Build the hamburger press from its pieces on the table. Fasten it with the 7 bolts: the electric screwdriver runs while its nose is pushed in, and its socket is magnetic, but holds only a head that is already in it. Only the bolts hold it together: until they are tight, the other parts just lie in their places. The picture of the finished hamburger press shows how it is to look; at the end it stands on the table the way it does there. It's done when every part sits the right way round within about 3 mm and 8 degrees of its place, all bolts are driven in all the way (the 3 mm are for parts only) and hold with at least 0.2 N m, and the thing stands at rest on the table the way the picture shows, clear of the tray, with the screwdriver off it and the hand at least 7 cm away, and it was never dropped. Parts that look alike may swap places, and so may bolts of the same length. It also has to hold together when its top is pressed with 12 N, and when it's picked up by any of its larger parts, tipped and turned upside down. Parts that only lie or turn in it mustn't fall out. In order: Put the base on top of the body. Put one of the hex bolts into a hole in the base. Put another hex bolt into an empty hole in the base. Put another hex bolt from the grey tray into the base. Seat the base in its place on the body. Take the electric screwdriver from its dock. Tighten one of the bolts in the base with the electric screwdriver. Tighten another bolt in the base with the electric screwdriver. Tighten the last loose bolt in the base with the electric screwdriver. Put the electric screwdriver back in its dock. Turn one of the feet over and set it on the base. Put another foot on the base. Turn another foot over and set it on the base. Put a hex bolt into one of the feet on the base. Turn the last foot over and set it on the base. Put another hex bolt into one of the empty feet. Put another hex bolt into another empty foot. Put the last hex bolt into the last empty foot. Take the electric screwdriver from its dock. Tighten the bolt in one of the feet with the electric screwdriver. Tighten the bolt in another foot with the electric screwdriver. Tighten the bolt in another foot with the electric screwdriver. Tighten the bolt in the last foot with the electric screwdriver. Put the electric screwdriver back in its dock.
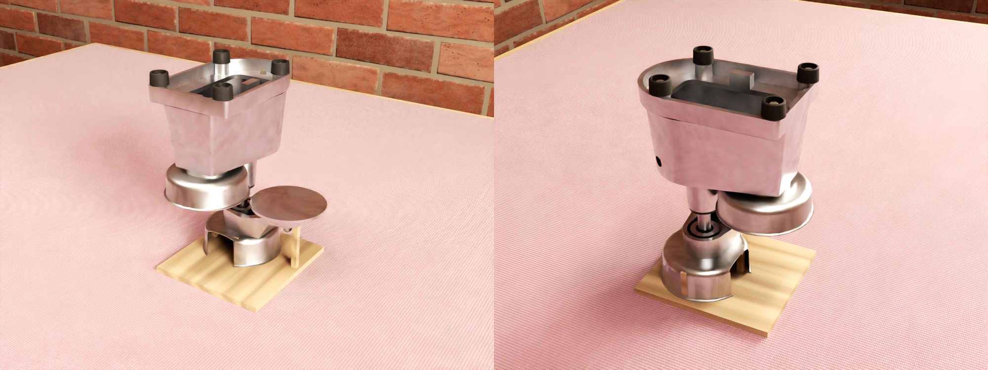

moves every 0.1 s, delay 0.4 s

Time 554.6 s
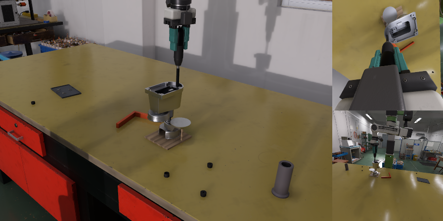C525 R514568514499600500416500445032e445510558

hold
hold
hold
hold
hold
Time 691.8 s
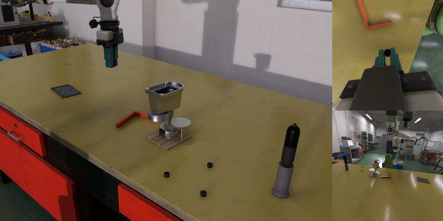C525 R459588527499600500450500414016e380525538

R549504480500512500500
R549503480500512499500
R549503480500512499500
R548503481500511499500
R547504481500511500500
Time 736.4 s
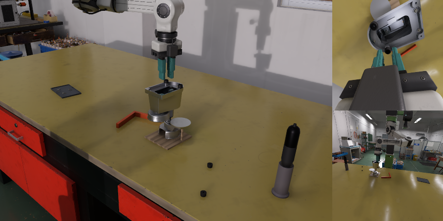C525 R504592515500600500415500448024e431530554

hold
hold
hold
hold
hold
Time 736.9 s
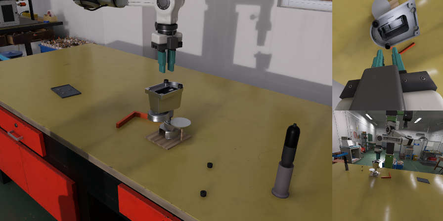C525 R504588515500600500415500448024e432528554

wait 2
B500503500
B500511500
R499499500 B500523500
B500533500
B500540500
B500544500
B500544500
B499540501
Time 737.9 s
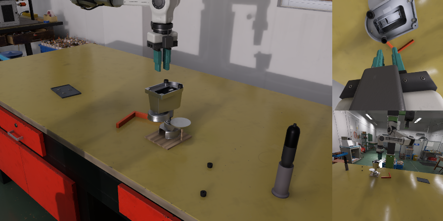C525 R497588522500600500415500448024e425528561

B499531501
B500520500
hold
hold
hold
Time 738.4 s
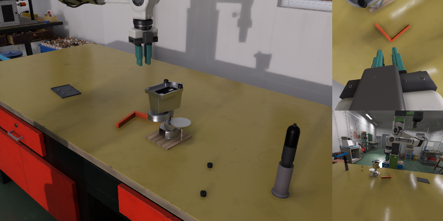C525 R481588536500600500415500448024e408528575

hold
hold
hold
hold
hold
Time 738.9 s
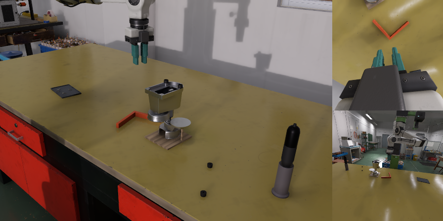C525 R479588537500600500415500448024e406528576

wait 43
R506497493502502501500
R514493483504505502522
R524491472506508503500
R530490465508510503500
R533490460509512504500
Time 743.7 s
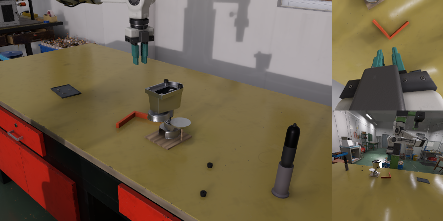C525 R479588537500600500415500448024e409528576

R533491459509512504500e577483480
R533494457509512503500e577474474
R533497456509512503500e574472465
R533498456509512502500e570473458
R534499457510511502500
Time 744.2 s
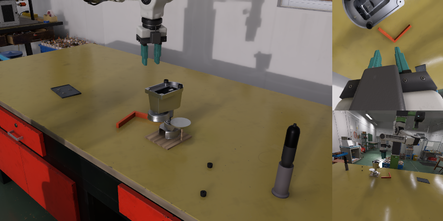C525 R494583520495599514407500463045e443523570

R534499458509511502500e553490449
R534499459509512501500e546486446
R533503460510513500500e543482441
R533507459510513500500
R529518462511513500500e528502440
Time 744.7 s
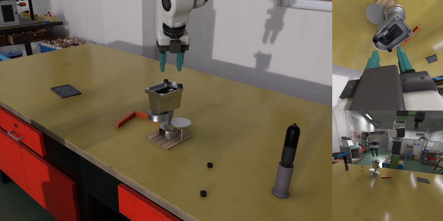C525 R511582497495595532401500484046e478512547

R524530468511514499500
R519541475511514498500
R515547481510512498500
R512550484509512497500
R512551485509512497500e499529457
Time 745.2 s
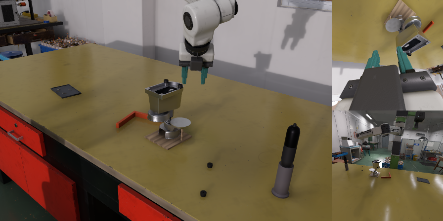C525 R528588476503587550400500507046e496509516

R511551485509512497500
R511550484509512497500
R510550485509512496500
R510549485508512496500
R507541489506510497500
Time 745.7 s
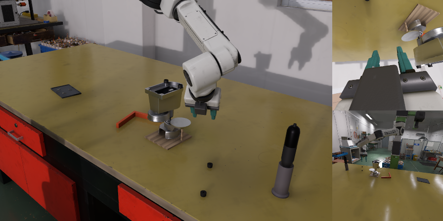C525 R536613466519575563404500529046e496525491

R503531494504506498500
R501518498
R500508500
hold
hold
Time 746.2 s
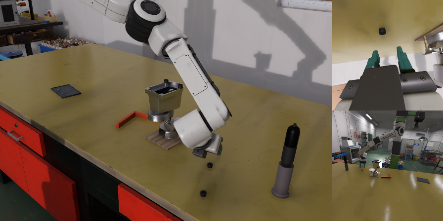C525 R541636459535564568412500547046e486542468

hold
hold
hold
hold
hold
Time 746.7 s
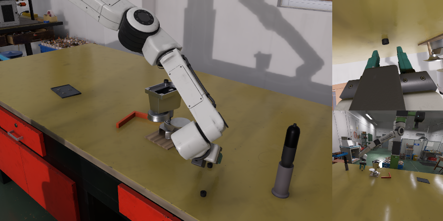C525 R541639459537564568412500548046e485543467

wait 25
R500500500500501500484
R500505500
R501510499500500500500
R500513498
R499512498
R500508499
R500503500
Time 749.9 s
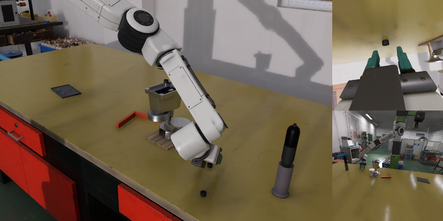C525 R541642459537564567412500548046e484545465

R500500500500500500481
hold
hold
hold
R500500500499500500500
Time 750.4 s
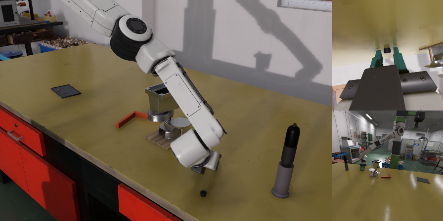C525 R541645458537564568412500548021e480548461

R500500501496500502500
R500500501492500504500
R500500501488500506500
R500500501485500508500
R500500501484500509500e512489538
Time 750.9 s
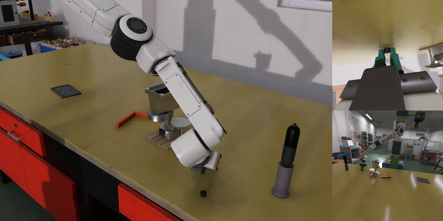C525 R541645458536566566412500548016e482547464

R500500501484500509500
R500500501484500509500
R501500501483500509500
R500500500483500509500
R500500500483500509500
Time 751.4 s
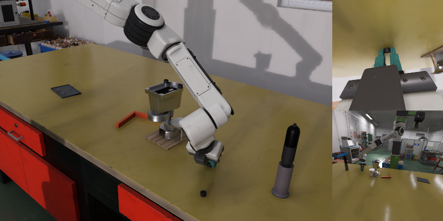C525 R541645459526585547412500548016e488542483

R500501500483500509500
R500501501484500508500
R500502500484500508500
R500501500483500509500
R500502500483500509500
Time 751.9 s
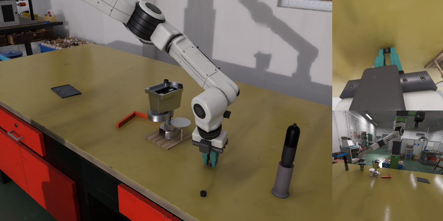C525 R541645459510598519412500548016e487543498

R500501499484500508500
R499501499486500507500
R499501500488500506515
R500501500492500504514
hold
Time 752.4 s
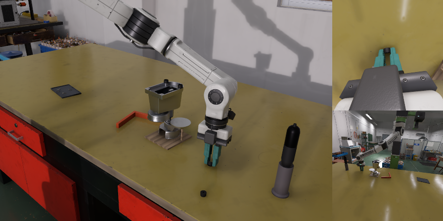C525 R541646459494599489412500548016e483549503

hold
hold
hold
hold
R500499500504500498500
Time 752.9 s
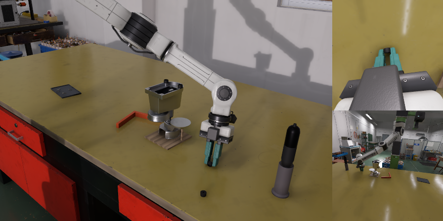C525 R541646459488597477412500548022e482551502

R500499501509500495500
R500499502513500493500e505490507
R501499502515500492500
R501498502517500491500
R501498501517500491500
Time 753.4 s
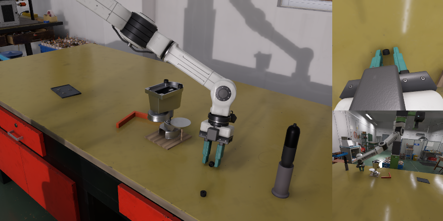C525 R541646459491598483412500548030e482550503

R501498501517500491500
R500498501517500491500
R500498500518500491500
R501498500518500491500
R501498500517500491500e505494468
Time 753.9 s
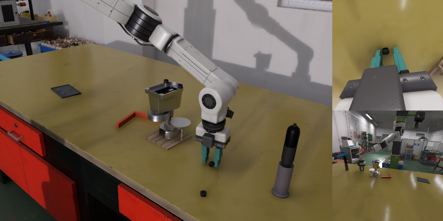C525 R542646460507599512412500548030e486544501

R501498501517500491500
R500498501518500491500
R498499501517500491500
R499498500515500492500
R500498500513500493500
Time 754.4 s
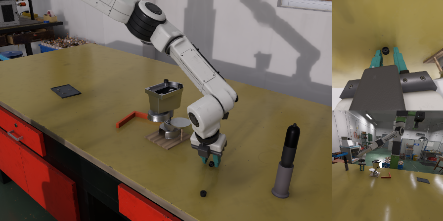C525 R542645460524588542413500548030e489541486

R500499500508500496500
R499500500503500498500
hold
hold
hold
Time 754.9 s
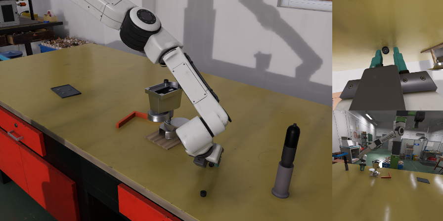C525 R542644460534571561413500548030e485545471

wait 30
R501500500
R502501499
R503502499
hold
hold
R500500500501501500481
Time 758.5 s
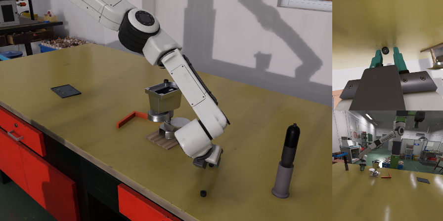C525 R542645460535571562413500548030e485545470

hold
R500500500500500500500
hold
hold
hold
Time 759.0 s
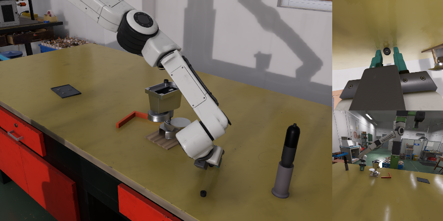C525 R543645460535570562413500549030e484545468

hold
hold
R500500500500500500494
R500500500497500502500
R500500500493500504500
